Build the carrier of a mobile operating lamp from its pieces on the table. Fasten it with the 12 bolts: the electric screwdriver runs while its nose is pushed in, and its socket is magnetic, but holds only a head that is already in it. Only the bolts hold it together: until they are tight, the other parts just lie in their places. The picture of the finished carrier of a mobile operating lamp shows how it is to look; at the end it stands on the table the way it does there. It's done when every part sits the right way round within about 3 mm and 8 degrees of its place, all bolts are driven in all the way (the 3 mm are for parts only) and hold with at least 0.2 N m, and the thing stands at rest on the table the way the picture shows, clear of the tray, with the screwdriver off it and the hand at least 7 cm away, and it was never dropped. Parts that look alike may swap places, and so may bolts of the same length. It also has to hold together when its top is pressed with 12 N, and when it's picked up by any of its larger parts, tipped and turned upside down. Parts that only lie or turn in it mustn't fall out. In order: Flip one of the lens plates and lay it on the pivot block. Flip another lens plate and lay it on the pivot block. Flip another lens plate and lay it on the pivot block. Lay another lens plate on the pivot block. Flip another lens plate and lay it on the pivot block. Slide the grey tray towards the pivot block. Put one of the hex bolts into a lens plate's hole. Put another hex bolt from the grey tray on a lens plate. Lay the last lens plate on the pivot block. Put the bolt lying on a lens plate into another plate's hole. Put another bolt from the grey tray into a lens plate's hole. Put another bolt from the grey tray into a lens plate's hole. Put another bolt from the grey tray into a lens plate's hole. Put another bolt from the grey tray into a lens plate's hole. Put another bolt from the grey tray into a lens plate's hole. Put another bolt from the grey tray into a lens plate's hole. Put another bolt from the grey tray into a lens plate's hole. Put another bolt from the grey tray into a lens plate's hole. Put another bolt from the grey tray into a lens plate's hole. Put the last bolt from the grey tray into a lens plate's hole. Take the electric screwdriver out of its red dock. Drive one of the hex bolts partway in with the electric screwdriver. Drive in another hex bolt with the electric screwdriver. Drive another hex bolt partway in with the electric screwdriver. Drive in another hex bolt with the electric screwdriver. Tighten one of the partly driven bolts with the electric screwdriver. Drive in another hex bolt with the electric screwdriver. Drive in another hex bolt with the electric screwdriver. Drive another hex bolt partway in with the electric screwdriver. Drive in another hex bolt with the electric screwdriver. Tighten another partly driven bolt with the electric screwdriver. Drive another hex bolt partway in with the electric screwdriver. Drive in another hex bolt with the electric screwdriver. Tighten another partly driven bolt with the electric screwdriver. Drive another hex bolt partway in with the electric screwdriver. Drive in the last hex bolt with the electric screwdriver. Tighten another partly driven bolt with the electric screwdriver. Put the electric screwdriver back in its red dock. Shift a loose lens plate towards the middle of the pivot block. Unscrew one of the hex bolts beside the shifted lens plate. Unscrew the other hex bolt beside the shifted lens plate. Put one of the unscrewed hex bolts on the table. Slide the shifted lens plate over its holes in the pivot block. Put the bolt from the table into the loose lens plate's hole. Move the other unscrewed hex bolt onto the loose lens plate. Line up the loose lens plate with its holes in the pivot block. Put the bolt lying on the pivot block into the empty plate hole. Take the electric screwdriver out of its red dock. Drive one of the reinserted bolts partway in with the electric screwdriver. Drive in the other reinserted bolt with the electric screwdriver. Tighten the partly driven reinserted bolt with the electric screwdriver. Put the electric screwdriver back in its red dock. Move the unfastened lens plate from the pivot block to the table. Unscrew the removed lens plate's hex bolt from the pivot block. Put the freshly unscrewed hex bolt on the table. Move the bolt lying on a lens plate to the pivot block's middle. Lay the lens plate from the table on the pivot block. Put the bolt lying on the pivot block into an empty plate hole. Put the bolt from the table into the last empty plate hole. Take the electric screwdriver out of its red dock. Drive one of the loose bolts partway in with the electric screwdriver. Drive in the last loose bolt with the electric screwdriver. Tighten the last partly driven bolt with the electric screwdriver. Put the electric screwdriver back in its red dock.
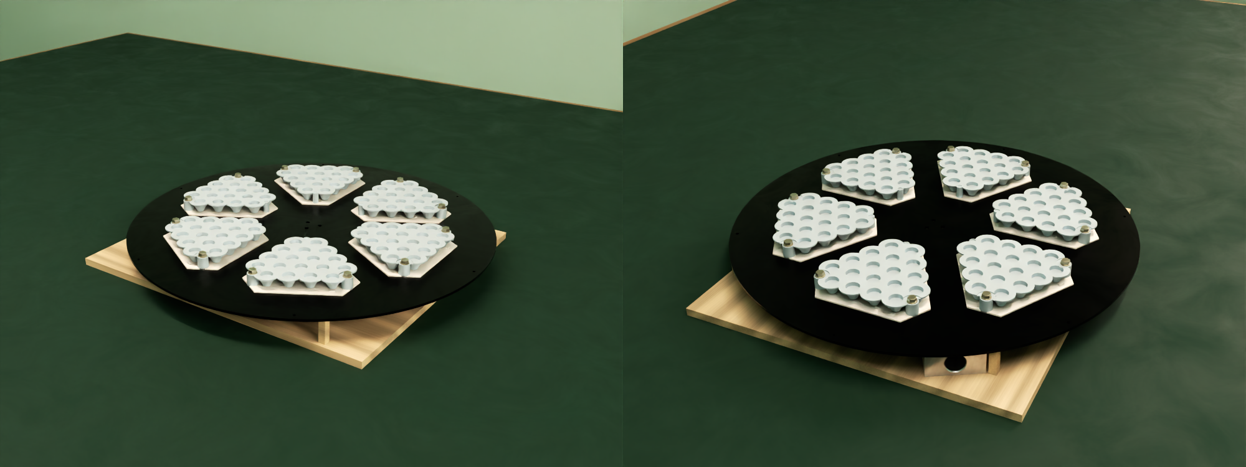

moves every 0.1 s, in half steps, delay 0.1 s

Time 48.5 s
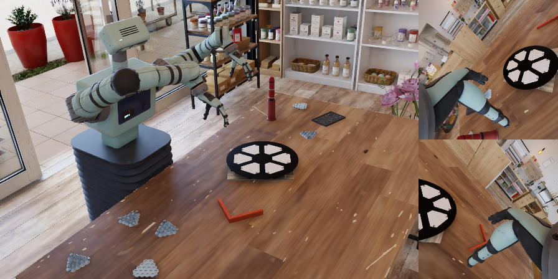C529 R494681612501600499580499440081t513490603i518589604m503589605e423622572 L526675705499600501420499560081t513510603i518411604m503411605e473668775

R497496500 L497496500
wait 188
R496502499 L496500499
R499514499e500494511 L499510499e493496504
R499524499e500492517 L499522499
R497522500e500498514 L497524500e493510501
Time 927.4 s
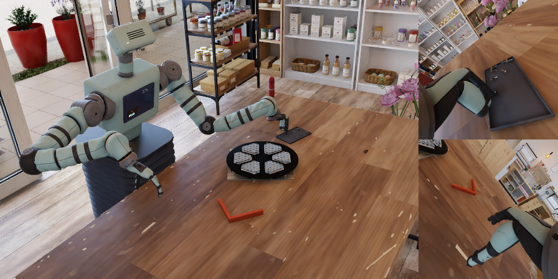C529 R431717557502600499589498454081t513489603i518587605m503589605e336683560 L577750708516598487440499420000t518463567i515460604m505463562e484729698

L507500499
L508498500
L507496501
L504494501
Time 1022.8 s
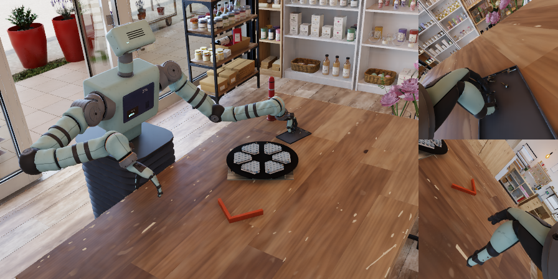C529 R431717557502600500589498454081t513489603i518587605m503589605e337683560 L587754713519597482444496417005t515473590i515448591m506464562e494726720

Lt500494498i501506498
Lt500495498m500500497
Lm500500497
Lt500497500i500502500
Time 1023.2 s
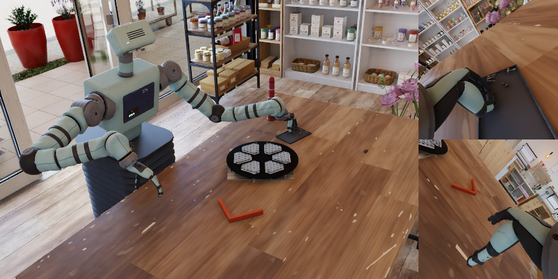C529 R431717557502600499589498454081t513489603i518587605m503589605e337683560 L587755713519597482444496417000t515467588i516453589m506464558e494726720

Li500502500m500500497
Lt500498500i500502500
Lt500500501i500500501m500500497
Lt500499500i500501501m500499499
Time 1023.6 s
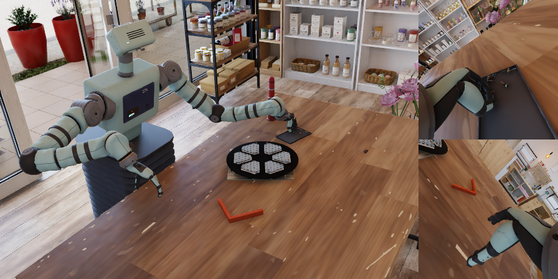C529 R431717557502600499589498454081t513489603i518587605m503589605e337683560 L587754713519597482444496417000t515466588i516454589m506464555e494726720

Lt500498500i500502500
Lt500499500i500501500
Lt500498500m500500501
hold
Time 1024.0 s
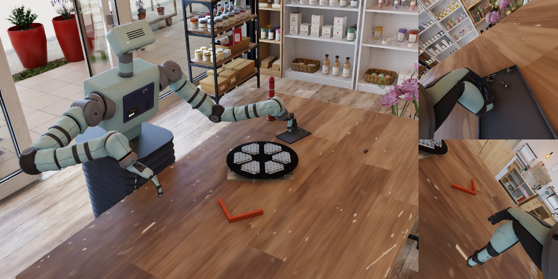C529 R431717557502600500589498454081t513489603i518587605m503589605e337683560 L587754713519597482444496417000t515466589i516454590m506463556e494726720

hold
Li500502500
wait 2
L499496501
L499490501
L500486500501504501500m500500499
L499484501503508503500
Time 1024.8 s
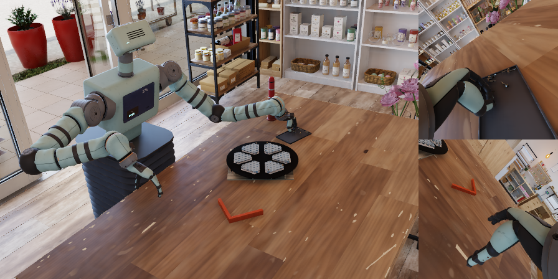C529 R431717557502600499589498454081t513489603i518587605m503589605e336683560 L587753713518597482444496417000t515466589i516455591m506463556e494725720

L499486501506510506500
L500490500507514507500m500500501
L499492499507516507500t500499500
L499490499507516507500
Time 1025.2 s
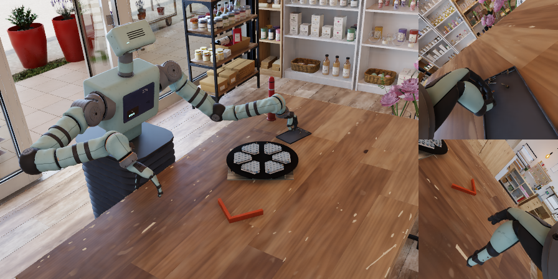C529 R431717557502600499589498454081t513489603i518587605m503589605e336683560 L587751713513598485436497423000t515466589i516455591m506463555e496724721

L500490500506516506500
L500492500506514506500m500500501
L499492499507514507500
L499492499508516506500
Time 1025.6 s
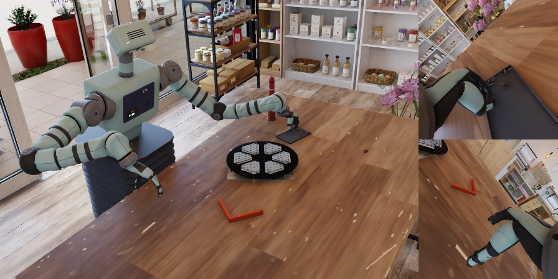C529 R431717557502600499589498454081t513489603i518587605m503589605e336683560 L588750713506599489428497431000t515466590i516455591m506463556e497723721

L500492500508516506500
L500492500507516507500
L500494500507516507500
L500494500506516506500
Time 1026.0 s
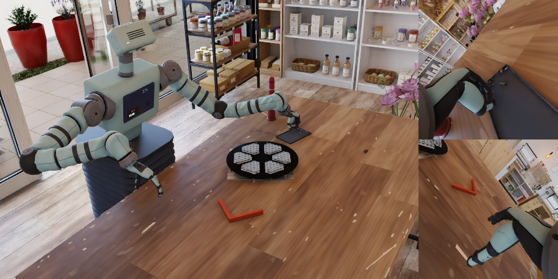C529 R431717557502600499589498454081t513489603i518587605m503589605e336683560 L588749712500600495420497440000t515466590i516455591m506463557e499721722

L500492500506514506500
L500492500507514507500
L501492499507516507500
L501492499507516507500
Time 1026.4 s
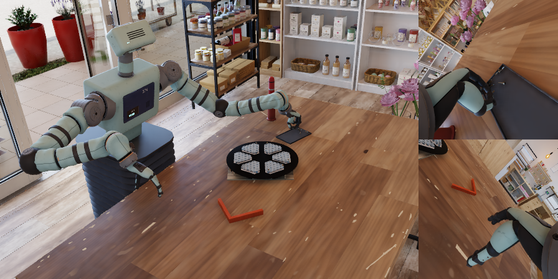C529 R431717557502600499589498454081t513489603i518587605m503589605e336683560 L588748712494600501414496449000t515466590i516455591m506463557e500719723

L499492499508516506500
L499492499507516504500
L497492500506514506500
L497492500507514507500
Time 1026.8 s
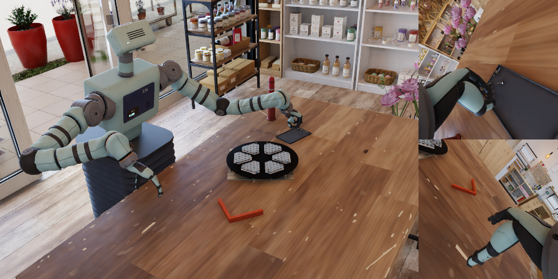C529 R431717557502600499589498454081t513489603i518587605m503589605e336683560 L589747712490599508408494460000t515466590i516455591m506463557e501718723

L500492500507516507500
L500494500508516506500
L499494499508514503500
L499492499508514503500
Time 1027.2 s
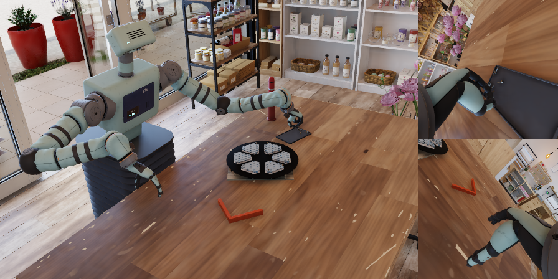C529 R431717557502600499589498454081t513489603i518587605m503589605e336683560 L589746711487598516405492471000t515466590i516455591m506463557e502716723

L497492500510516502500
L497492500508516500500
L499492499508516500500
L497492497510516502500
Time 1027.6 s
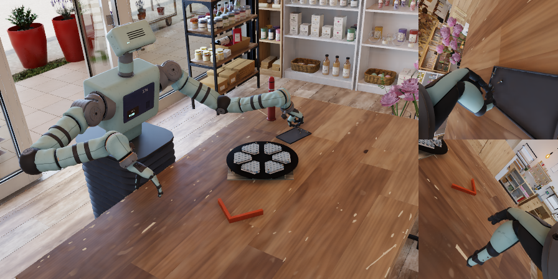C529 R431717557502600499589498454081t513489603i518587605m503589605e336683560 L589745711488596524402492482000t515466590i516455591m506463557e502716724

L496492499510516502500
L497492500510514499500e503496511
L497492500510514499500
L497492500510516502500
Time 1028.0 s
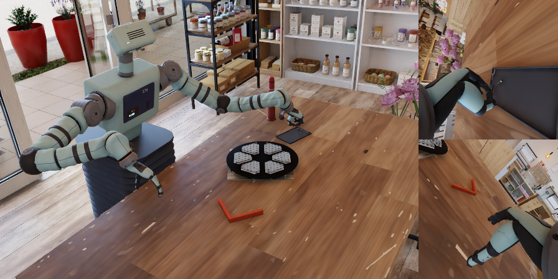C529 R431717557502600499589498454081t513489603i518587605m503589605e336683560 L589743710491594533400493493000t515466590i516455591m506463557e502716727

L497494497510516502500
L497494497508516500500
L497494500508516500500
L499494501510514502500
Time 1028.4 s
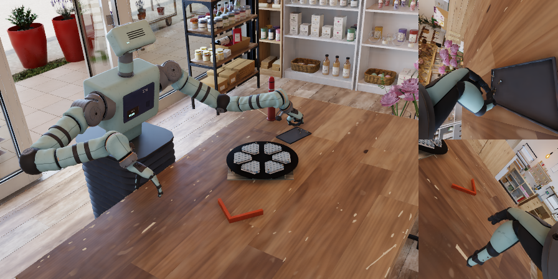C529 R431717557502600499589498454081t513489603i518587605m503589605e336683560 L589743709495591541400493505000t515466590i516455591m506463557e502716728

L497494500510514502500
L496492499508516500500
L499492499508516500500
L499492499510514502500
